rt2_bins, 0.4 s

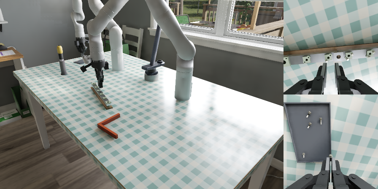R 190 -664 840, 4 6 -100, -22 97 5, 2. L 427 26 860, -3 -3 -100, -32 -95 4, 15. Camera 981 1032 1339, -59 -68 -44, -76 65 -1

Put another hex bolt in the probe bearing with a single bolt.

0 162 175 157 154 121 86 255 123 105 156 97 109 193 209
